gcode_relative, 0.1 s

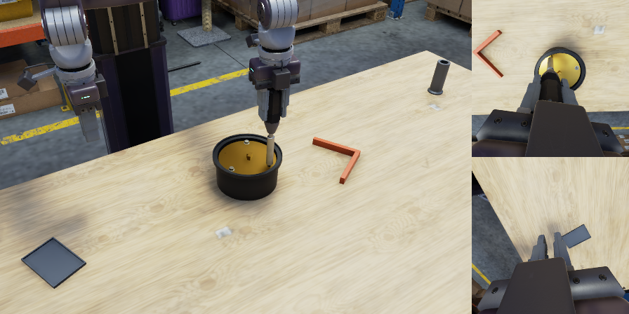R 413 -276 990, -2 0 -100, 100 -7 -2, 16. L 536 85 984, 1 0 -100, -24 -97 0, 34. Base. Camera 1207 -425 1517, -67 41 -62, 53 85 0

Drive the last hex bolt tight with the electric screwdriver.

T2 G91 G1 X0.0 Y0.0 Z-1.8 A0.0 B0.0 C0.0 S23.6
